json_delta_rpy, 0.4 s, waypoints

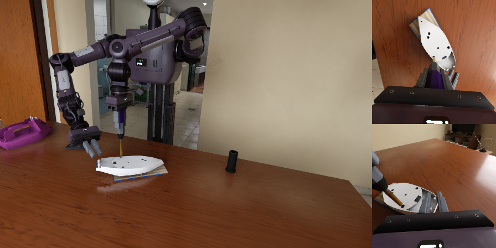R 578 0 98, 39 79 -47, 90 -44 0, 16. L 489 53 198, 0 0 -100, 100 -1 0, 29. Base. Camera 1191 495 493, -92 -22 -32, -26 96 8

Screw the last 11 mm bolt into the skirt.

{"right": {"position": {"x": -15.8, "y": -31.0, "z": 21.9}, "rotation": {"roll": -1.6, "pitch": 0.6, "yaw": 0.4}}, "left": {"position": {"x": -0.2, "y": -0.4, "z": 1.1}, "grip": 0.00}, "base": {"forward": 0.0, "left": -0.1, "turn_left": 0.0}}
